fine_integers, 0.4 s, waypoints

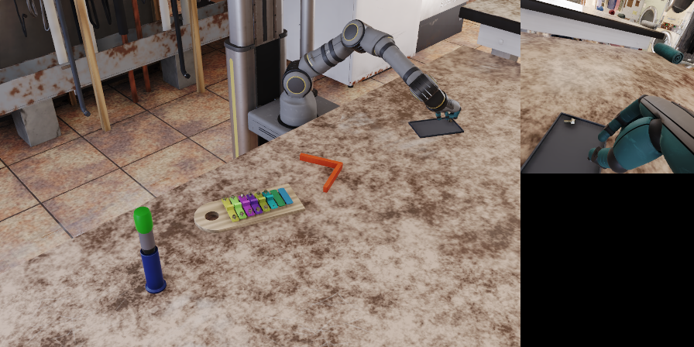R 528 179 59, -37 33 -87, 66 75 0, 5, tips 13 27 105, 13 51 105, 5 37 62. Base. Camera 1352 -1253 967, -63 52 -58, 65 76 -3
52808,17917,5918,-9409,-24756,-2441,481,1312,2669,10479,1339,5134,10547,538,3686,6206,0,0,0

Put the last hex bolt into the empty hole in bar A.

53586,23607,4966,-5406,-23929,-2000,463,1321,2647,10483,1336,5146,10547,536,3683,6143,0,-5,0
